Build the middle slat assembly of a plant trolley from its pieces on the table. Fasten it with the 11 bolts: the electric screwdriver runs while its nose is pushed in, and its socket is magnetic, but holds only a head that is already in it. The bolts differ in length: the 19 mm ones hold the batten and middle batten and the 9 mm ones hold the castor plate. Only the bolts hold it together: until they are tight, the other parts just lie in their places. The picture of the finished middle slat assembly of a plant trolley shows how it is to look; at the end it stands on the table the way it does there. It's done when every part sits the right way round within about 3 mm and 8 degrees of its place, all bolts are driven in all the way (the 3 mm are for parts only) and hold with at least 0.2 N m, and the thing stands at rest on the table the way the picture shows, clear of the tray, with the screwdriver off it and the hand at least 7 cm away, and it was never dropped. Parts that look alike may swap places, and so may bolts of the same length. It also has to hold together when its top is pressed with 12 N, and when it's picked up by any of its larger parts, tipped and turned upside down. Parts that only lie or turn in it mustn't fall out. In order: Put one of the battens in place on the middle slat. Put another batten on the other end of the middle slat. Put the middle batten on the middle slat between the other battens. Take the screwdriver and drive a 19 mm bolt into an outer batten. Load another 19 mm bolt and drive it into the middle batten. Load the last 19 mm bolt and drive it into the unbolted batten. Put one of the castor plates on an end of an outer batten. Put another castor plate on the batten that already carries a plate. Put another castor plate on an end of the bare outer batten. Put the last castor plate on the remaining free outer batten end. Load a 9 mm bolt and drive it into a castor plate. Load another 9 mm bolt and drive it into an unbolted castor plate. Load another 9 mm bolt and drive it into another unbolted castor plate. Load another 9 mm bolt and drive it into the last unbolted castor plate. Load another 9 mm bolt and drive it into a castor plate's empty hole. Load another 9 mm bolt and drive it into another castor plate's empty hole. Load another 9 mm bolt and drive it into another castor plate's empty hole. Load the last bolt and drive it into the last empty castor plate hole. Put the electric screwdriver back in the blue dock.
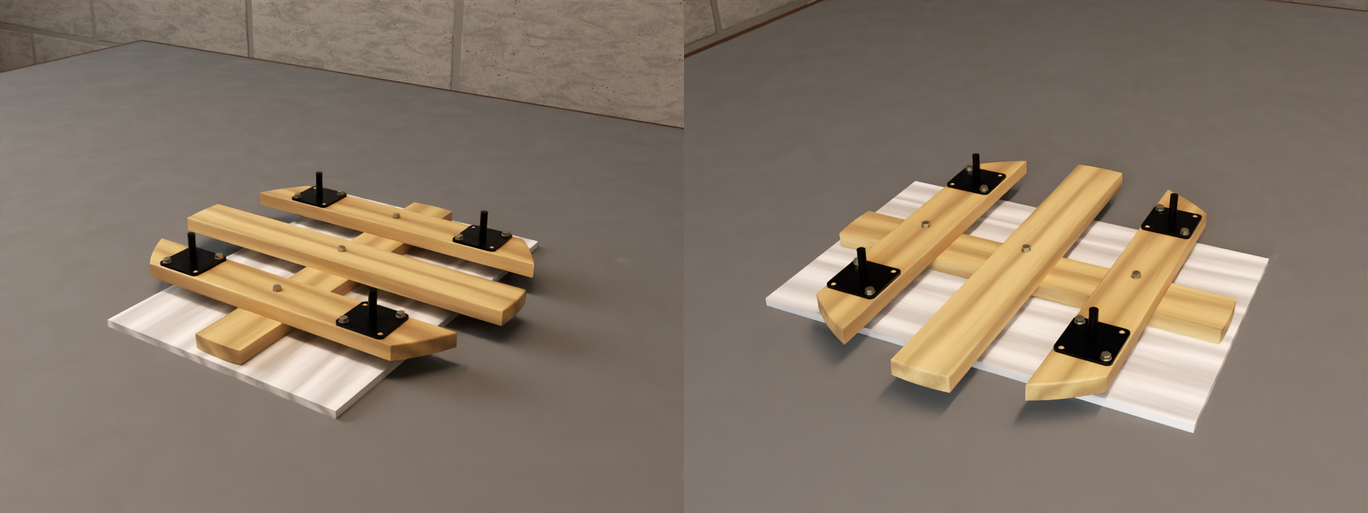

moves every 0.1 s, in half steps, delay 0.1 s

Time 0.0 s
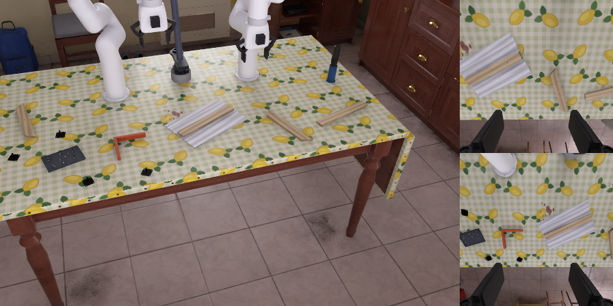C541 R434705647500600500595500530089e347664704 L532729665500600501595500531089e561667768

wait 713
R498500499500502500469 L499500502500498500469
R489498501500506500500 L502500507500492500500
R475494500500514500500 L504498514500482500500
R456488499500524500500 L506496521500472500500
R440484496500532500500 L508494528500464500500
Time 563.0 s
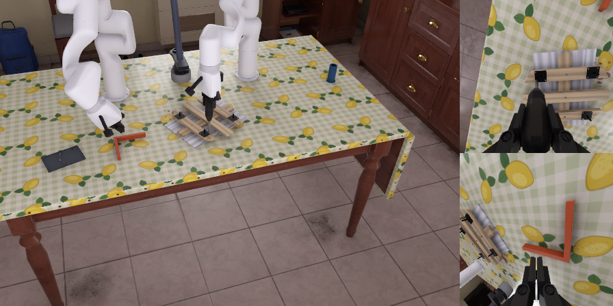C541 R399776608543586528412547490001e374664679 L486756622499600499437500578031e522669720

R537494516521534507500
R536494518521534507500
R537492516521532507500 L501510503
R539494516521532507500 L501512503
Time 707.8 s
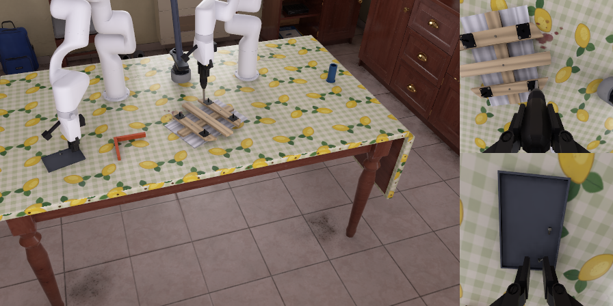C541 R352793597494600498441499581023e372665676 L478755681497600497443501582031e530661771

R497500503505540506500 L501510503
R495500503503540505500
R497502501503540505500
R494502505503540505500
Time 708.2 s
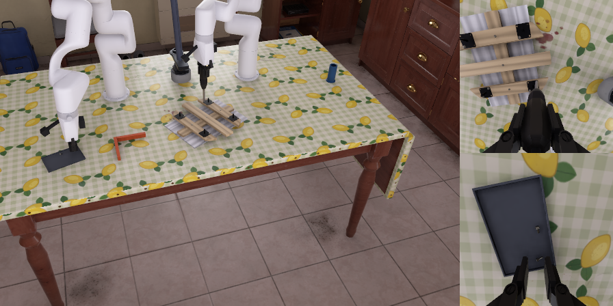C541 R350793598491600503470495595024e373666675 L479755681497600497443501582031e530661771

R497502503502540507500
R495500503502540507500 L499510502
R496502505502540507500
R497500503501540509500
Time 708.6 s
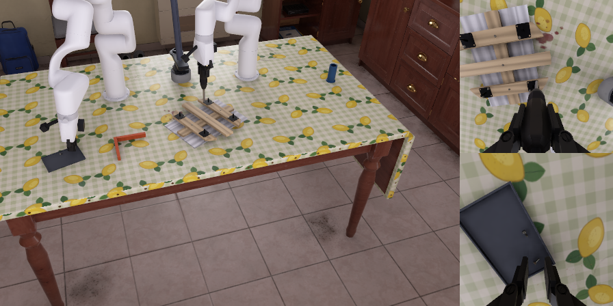C541 R350793599488599507498493600024e375666674 L478755681497600497443501582031e530661771

R496500505501540509500
R497500501500538508500
R495500503500538508500
R497502503501538509500 L502510501
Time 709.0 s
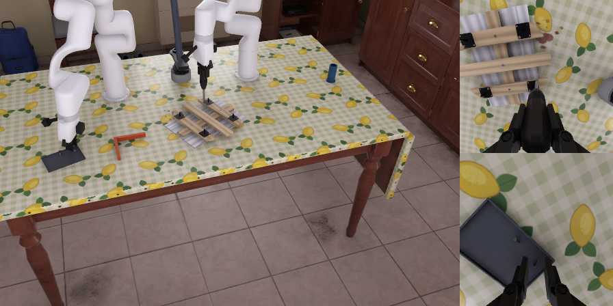C541 R349793599485598511523493597024e376667673 L478755681497600497443501582031e530661771

R495500503501538511500
R497502503501538511500
R497500503499538510500
R497500503499538510500
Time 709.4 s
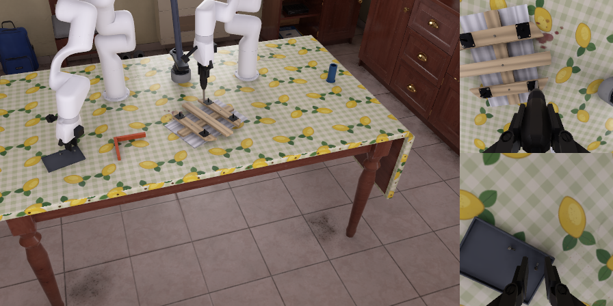C541 R348793600482597515549495587024e378668671 L479755681497600497443501582031e530661771

R497500501499532510500
R497502501500524506500 L501510503
R497500501499516504500
R497500501499508504500
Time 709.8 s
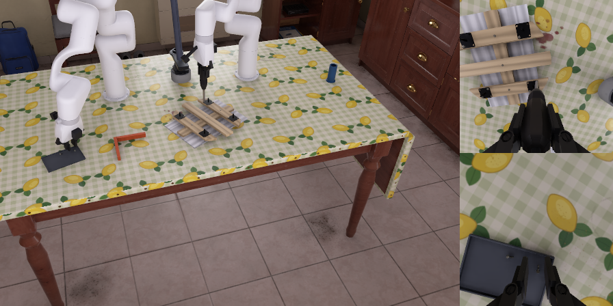C541 R347793600480596519566499575024e380669669 L479756681497600497443501582031e530661771

R502500501499504502500
hold
hold
hold
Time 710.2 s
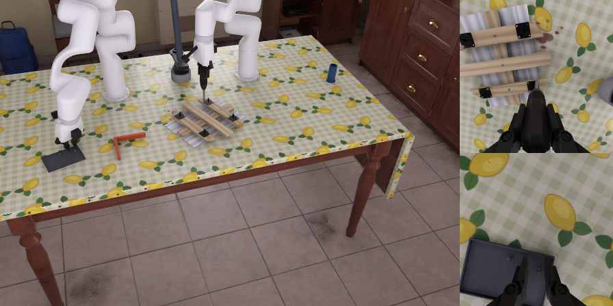C541 R347793600479596519569500573024e380669669 L479756681497600497443501582031e530661771

L499510502
hold
hold
hold
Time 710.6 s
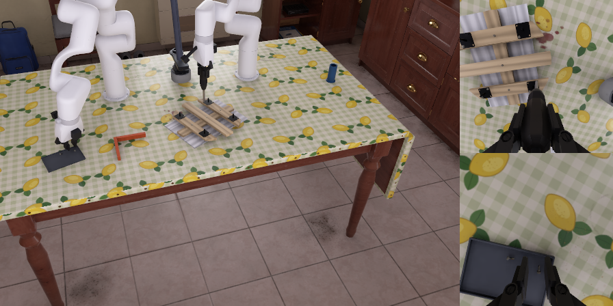C541 R348793600479596519569500573024e380669669 L478756681497600497443501582031e530661771

hold
hold
L501510503
hold
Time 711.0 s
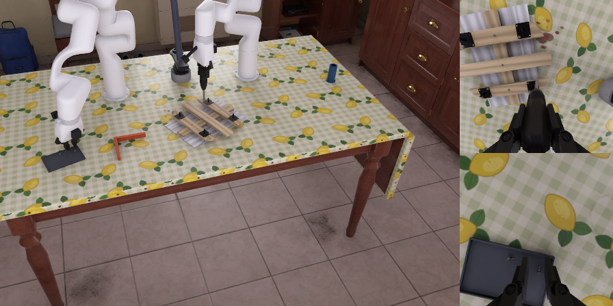C541 R348793600479596519569500573024e380669669 L478756681497600497443501582031e530661771

hold
hold
hold
hold
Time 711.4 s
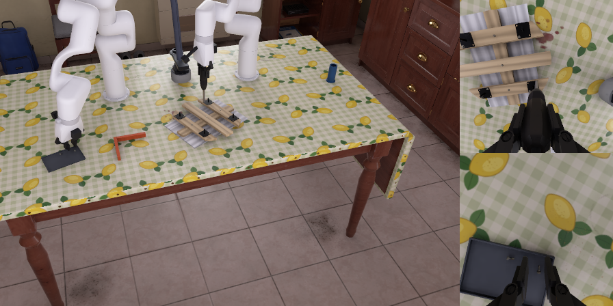C541 R348793600479596519569500573024e380669669 L479756681497600497443501582031e530661771

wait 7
Re528506496 Le506498494
hold
hold
hold
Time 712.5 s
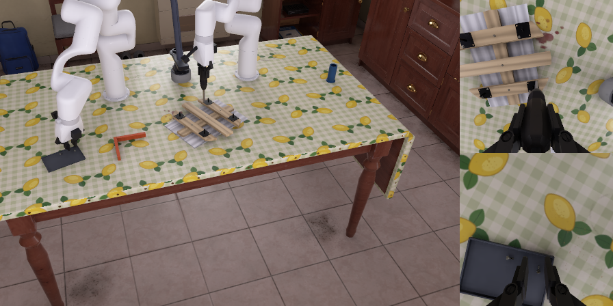C541 R348793600479596519569500573024e383669669 L478756681497600497443501582031e530661770

hold
R500500500
hold
hold
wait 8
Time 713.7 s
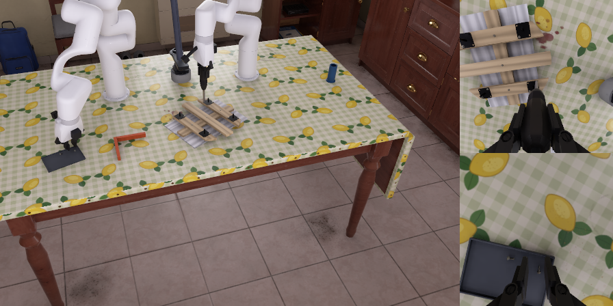C541 R347793600479596519569500573024e383669669 L478756681497600497443501582031e531661770

hold
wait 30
R500500500500500500485
hold
R501502503 L505508506497500501500
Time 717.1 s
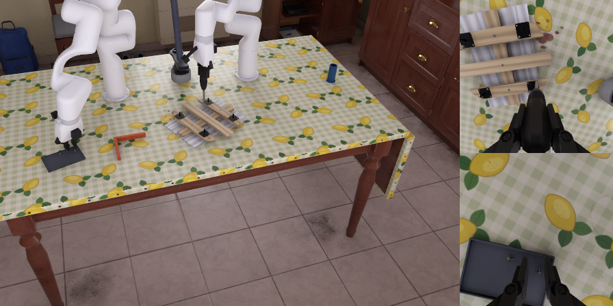C541 R347793600479596519569500573018e383669669 L478756681497600497443501582031e531661770

R503504505500502500500 L510506516494500505500
R504508508500504500500 L517504526489500507500
R503510505 L521506534486500510500
R501510504 L522508536484500510500
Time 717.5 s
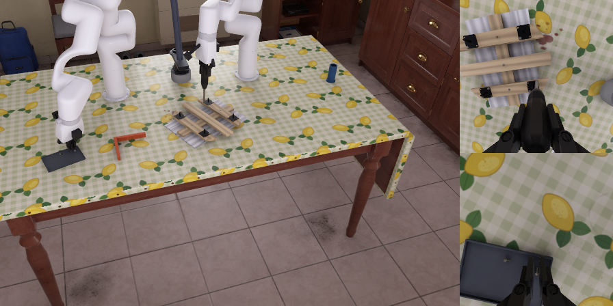C541 R348794601480596519570500572008e384669669 L480756684492599489443504582031e533663777

R500508500 L522512536482500511500
R500506500 L523514534482500511500
R500506500 L522514532484500512500
R500504500 L517512526484500510500
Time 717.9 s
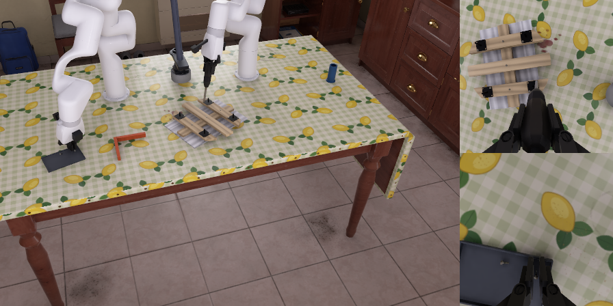C541 R348796601480596520570500572008e384670668 L484757690482595473442512581031e542672794

R500506500 L511508518487500508500
L507500511492500506500
L503486505
L500470500
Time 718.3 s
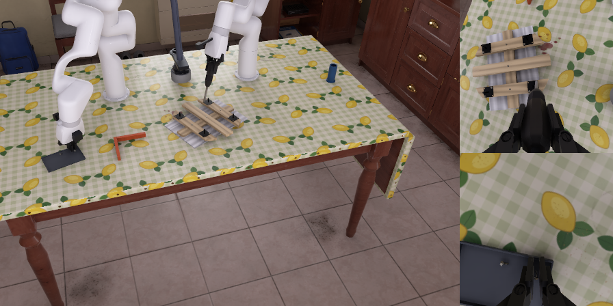C541 R348796601480596519570500572008e384670668 L487758693476591465441515580031e550682804

L499454497
L500456500
L500464500
L500476500
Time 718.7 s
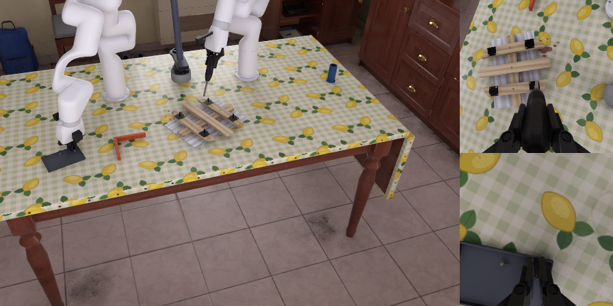C541 R348796601480596519570500572008e384670668 L486749693476591465441515580031e550685808

L501486498
R502504501500500500495
L498496499
hold
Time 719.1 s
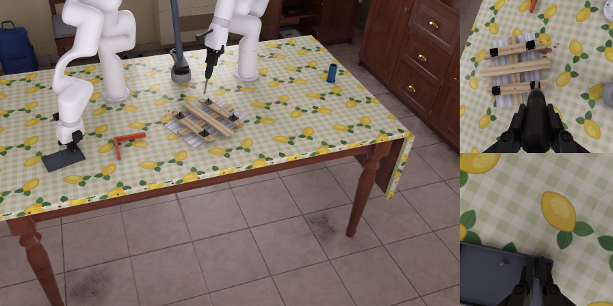C541 R348796601480596519570500572007e384670668 L487748693476591465441515580031e550685808

R500504500500500500494
hold
hold
hold
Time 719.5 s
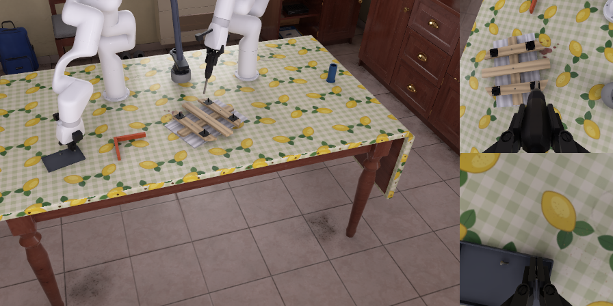C541 R348796601480596519570500572002e384670668 L486747693476591465441515580031e550685808

hold
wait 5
Re516506497 Le520498489
hold
hold
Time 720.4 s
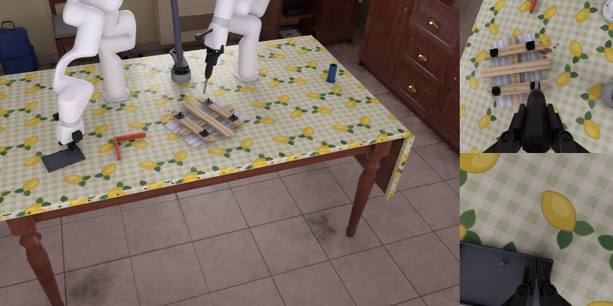C541 R348796601480596519570500571001e385671667 L486747693476591465441515580031e552685807

hold
hold
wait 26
R502498501 L497496495
R502486501 L494494486
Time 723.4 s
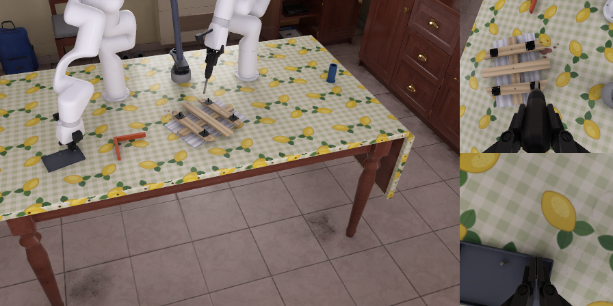C541 R348796601480596519570500571001e386671667 L486748693476591465441515580031e552684806

R508464502501498496500 L485488466502502501500
R515440505502494492500 L474480444504502501500
R533440508506486487500 L466474422505502504500
R553456512510478482500 L460474412505502504500
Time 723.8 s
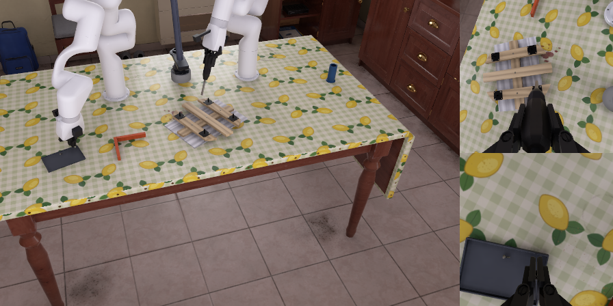C541 R350790602482596519569498573001e384668672 L483746686476591467442514580031e548676798

R566476516512472476500 L460476408506502502500
R568484517510470476500 L455470402504502501500
R566488516508470473500 L458466399503502503500
R569490515508472473500 L461466404505502504500
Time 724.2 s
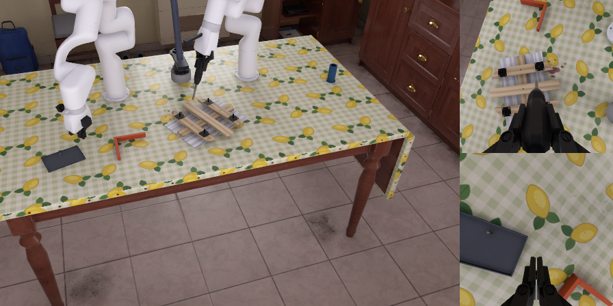C541 R361783605492597522553485583001e380665679 L475740667474592472443509582031e538663776

R569490513506472473500 L459466403506502502500
R571490514505472472500 L456464400506502502500
R571488514503472471500 L456464400505502504500
R569486515502472473500 L459466403503502503500
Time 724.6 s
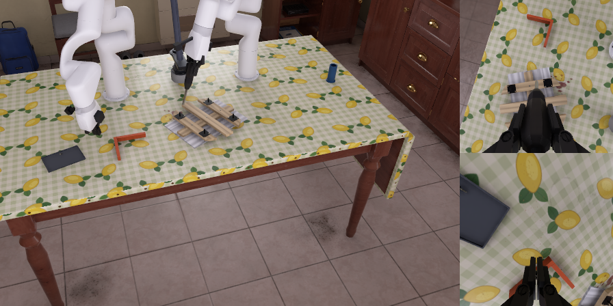C541 R376781608505596526531473591001e380664681 L466734648473593477444505583031e529660755

R568486517502472473500 L461474417503502503500
R570486518501472471500 L463484430
R568488517501474471500 L473498452501500503500
R566490516498474472500 L481508475
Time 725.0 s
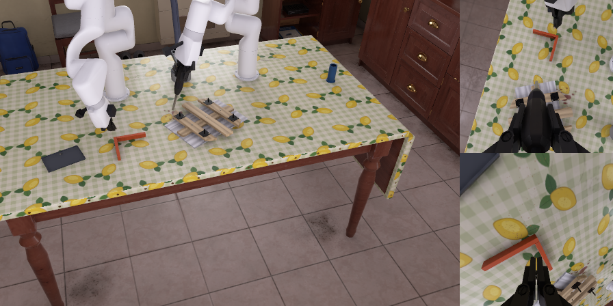C541 R390778611518594530506469595001e379663683 L458730630471594480445501584031e522662738

R566490518496474472500 L488510490
R564488516494474471500 L492506498
R567488514494474471500 L496502499
R565488514494474471500
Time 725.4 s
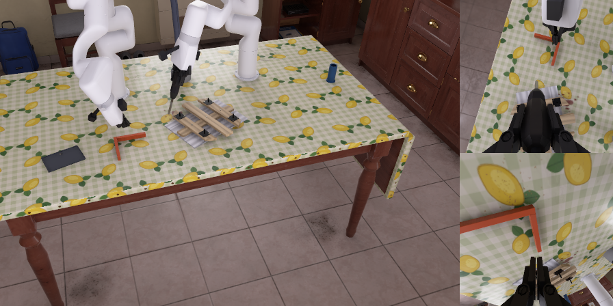C541 R404776615531590532482472595001e379663685 L455732626471594481445500584031e520663733

R567488515492476470500
R569486513491476470500
R571486516491476470500
R571488516491476470500
